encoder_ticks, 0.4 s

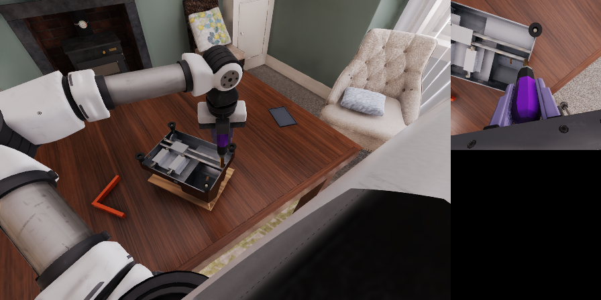R joints -24 109 81 121 78 84 -67, 578 -273 283, 13 -8 -99, -52 -86 0, 29. Torso joints 665. Base. Head -35 48. Camera 235 -45 694, 55 -38 -74, -57 -82 0
1775,3284,2972,3421,2935,3007,1283,29,665,0,0,2048,1651,2595

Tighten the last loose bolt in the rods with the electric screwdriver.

1779,3282,2977,3414,2938,3006,1286,17,665,0,0,2048,1652,2595
